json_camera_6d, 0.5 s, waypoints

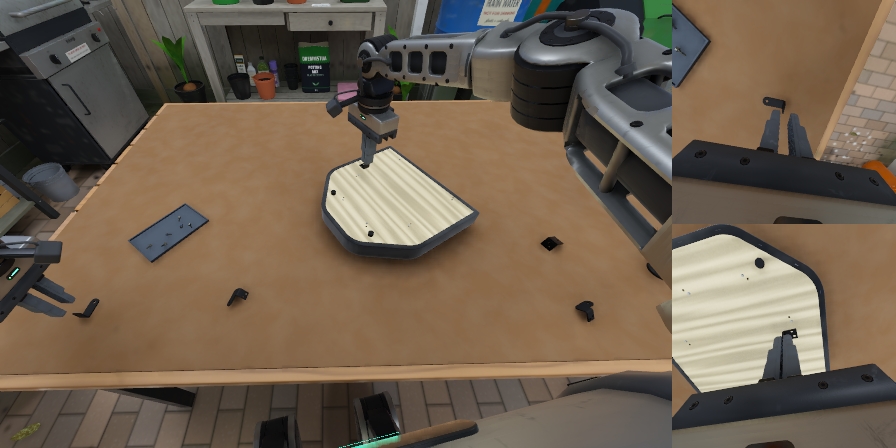R 74 -157 614, 0 64 77, -53 -65 54, 1. L -467 136 438, 0 64 77, -1 77 -64, 13. Base. Head -11 50. Camera 485, 0 -64 -77
{"right": {"position": [0.074, -0.157, 0.614], "rotation": [-0.847, 0.405, -0.344, -0.531, -0.651, 0.542], "gripper": 0.001}, "left": {"position": [-0.467, 0.136, 0.438], "rotation": [1.000, 0.013, -0.006, -0.014, 0.766, -0.642], "gripper": 0.013}, "base": [0.000, 0.000, 0.000], "head": [-0.196, 0.873]}

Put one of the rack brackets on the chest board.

{"right": {"position": [0.070, -0.153, 0.615], "rotation": [-0.846, 0.407, -0.345, -0.533, -0.651, 0.540], "gripper": 0.000}, "left": {"position": [-0.467, 0.136, 0.439], "rotation": [1.000, 0.012, -0.006, -0.013, 0.766, -0.643], "gripper": 0.013}, "base": [0.000, 0.000, 0.000], "head": [-0.199, 0.871]}
